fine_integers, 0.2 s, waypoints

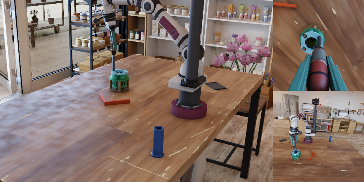R 488 -93 243, -11 -12 -99, 75 -66 0, 32. Camera -580 1514 665, 47 -82 -33, -86 -51 3
48772,-9269,24313,27937,12590,-2346,3166

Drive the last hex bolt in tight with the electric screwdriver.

48769,-9267,23713,27922,12580,-2317,25
